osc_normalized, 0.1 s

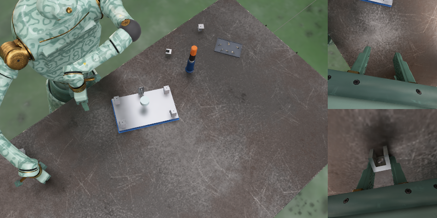R 462 -443 17, -3 12 -99, -97 -23 0, 31. L 397 -115 262, 19 0 -98, 85 -50 17, 48. Base. Camera 1123 -407 1795, -29 32 -90, 66 75 6

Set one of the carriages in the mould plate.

[0.000, 0.000, 0.022, 0.000, 0.000, 0.000, 0.99, 0.007, 0.000, -0.025, 0.000, 0.000, 0.000, 0.14, 0.000, 0.000, 0.000]
